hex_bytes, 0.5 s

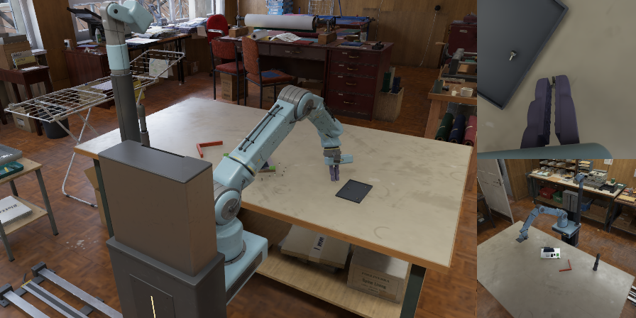R 365 743 1323, 9 93 -36, -98 2 -19, 6. Base. Camera 1543, -1 44 90, 100 2 0

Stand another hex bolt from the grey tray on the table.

63BA2773788F43066DFF5800800800
